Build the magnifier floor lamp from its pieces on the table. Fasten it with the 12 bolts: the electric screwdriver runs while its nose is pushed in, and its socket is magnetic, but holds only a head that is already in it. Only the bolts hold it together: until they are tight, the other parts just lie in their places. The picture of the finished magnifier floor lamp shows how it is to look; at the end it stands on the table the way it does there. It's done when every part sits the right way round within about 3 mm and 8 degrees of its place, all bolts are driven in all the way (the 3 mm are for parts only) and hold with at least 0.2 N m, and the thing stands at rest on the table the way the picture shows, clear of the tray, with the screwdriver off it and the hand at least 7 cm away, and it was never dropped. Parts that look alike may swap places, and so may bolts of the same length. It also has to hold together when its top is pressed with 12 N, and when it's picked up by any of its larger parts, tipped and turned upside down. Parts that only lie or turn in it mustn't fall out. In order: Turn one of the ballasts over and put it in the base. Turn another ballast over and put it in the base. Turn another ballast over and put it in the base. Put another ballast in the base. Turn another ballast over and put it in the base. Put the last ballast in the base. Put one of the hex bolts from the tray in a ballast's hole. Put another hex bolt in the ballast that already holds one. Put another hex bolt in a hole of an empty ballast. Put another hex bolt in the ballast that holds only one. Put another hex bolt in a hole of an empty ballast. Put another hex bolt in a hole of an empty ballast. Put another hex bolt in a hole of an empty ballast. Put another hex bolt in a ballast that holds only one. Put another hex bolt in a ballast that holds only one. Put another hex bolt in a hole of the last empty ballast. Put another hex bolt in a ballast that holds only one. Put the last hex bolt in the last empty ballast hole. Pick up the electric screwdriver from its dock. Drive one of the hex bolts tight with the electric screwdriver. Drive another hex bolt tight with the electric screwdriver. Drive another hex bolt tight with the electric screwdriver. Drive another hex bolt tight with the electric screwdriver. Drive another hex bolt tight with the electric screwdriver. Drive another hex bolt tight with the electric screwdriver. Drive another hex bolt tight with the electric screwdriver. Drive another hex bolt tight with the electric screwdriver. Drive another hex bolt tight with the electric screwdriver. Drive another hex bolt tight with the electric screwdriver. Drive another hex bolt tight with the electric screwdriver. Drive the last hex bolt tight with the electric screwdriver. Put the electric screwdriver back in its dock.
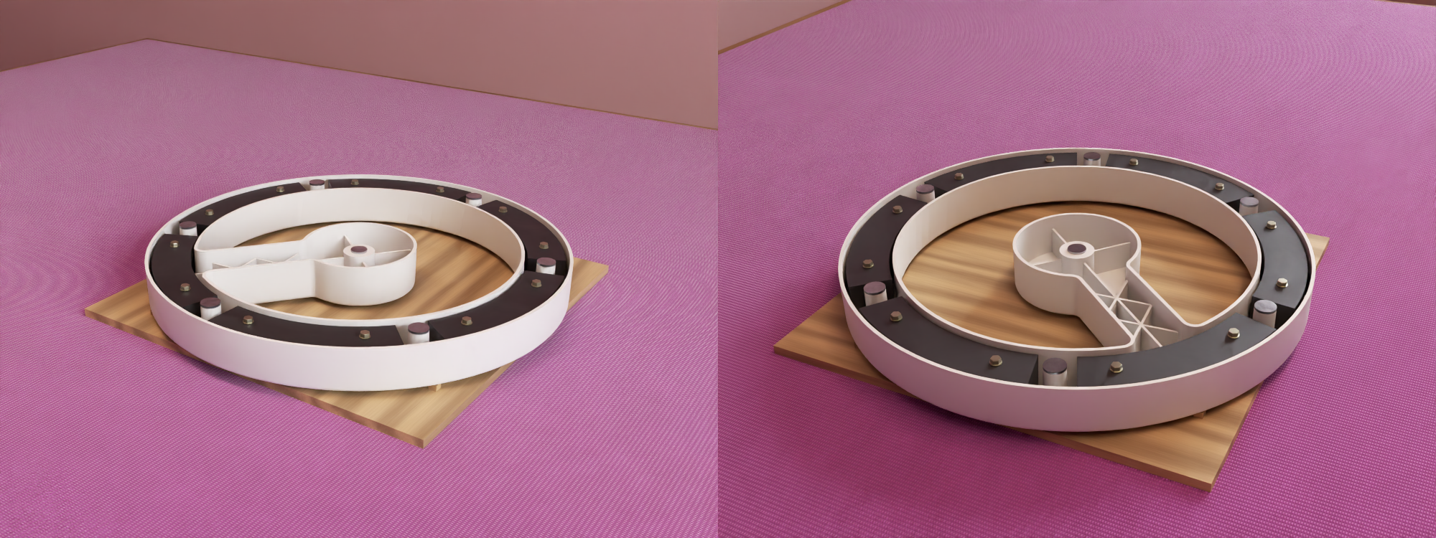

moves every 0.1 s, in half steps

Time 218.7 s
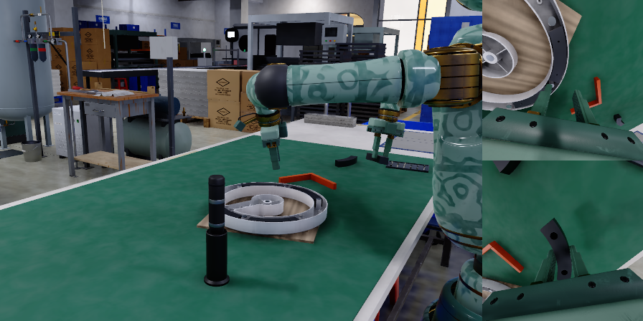C515 R622591600486598488598516511027e702525608 L530583550520596519510478597041e521522467

R465472461479486528500 L536482499526516480500
R465472463481486530500 L538482499528516480500
R465472463483486529500 L536482499528514480500
R465472463483486531500 L536480499528514482503
R465472461483488531500 L536478499528516482500
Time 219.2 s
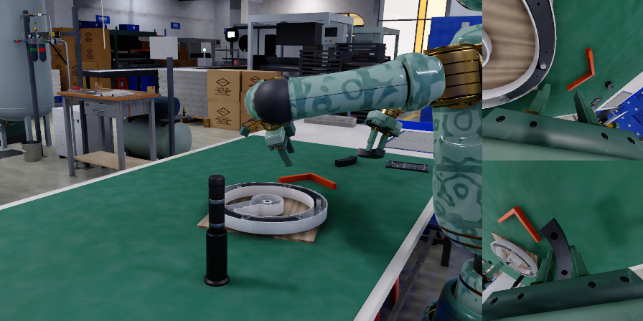C515 R611583589461586465586547519027e704528607 L541578550542582539518450584047e521528457

R465472463483488531500 L536478499530514483500
R465470461485488533500 L538478499529512485500
R467470461485490533500 L538480497529512485500
R469470461485490533500 L538480497531512485500
R469470463485490533500 L534480497531510487504
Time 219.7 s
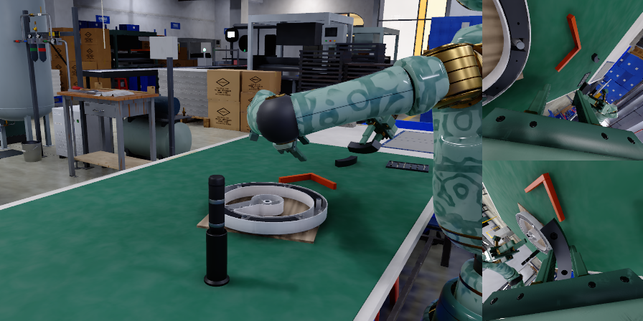C515 R602576578443565449566573519027e705535605 L551572550559561554519425564047e522535449

R469470463485492533500 L536480497531510487500
R467472463487494535500 L537480495533510485500
R467472463487494535500 L535478495533508487500
R467470463487494535500 L532478497533506487500e514530483
R469468467489494535500 L535478495533506487500
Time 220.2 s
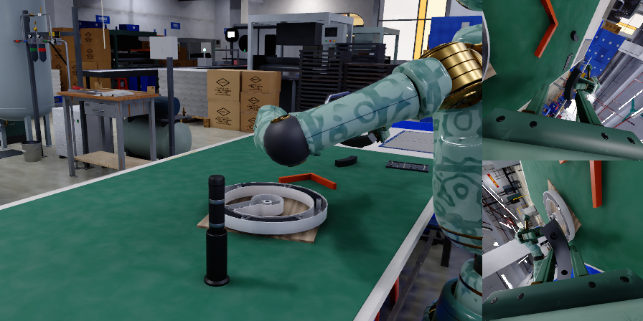C515 R592568568431537438538592512027e703545602 L561567549570534563512408536051e526544443

R471468467489496535500 L535478495533506487504
R471468465487496535500 L533476495533504487500e529556489
R475470468489498531500 L529478495531502489500
R478474472490498527500 L525482494527502490500e537556493
R484478478492500523500 L520486496521502494500
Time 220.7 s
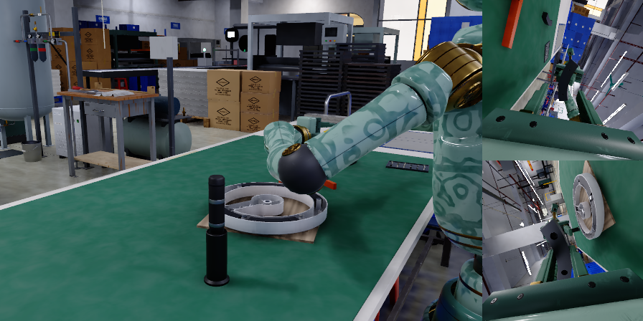C515 R585560560426508433508600503027e697559595 L569561548574507567503400507055e534558439

R489486485495500516500 L516492497514500495500e526534500
R493492489497500508500 L510494499508500497504
R498496496498500504500 L504496498504500498500
L502498498502500500497
hold
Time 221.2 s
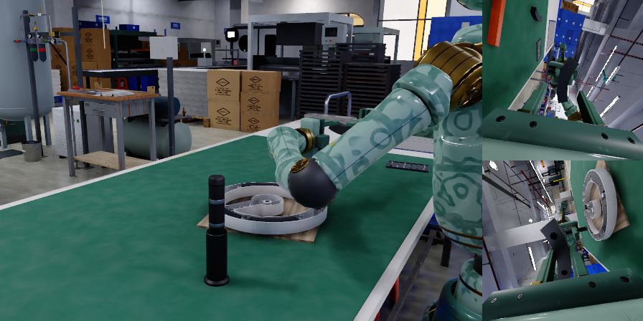C515 R583559558425500433500600500027e696563592 L571560548574500567500400499059e537562439

R500496498
hold
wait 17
L502498500500500500497
L508498505e503508508
L515498511498502500492
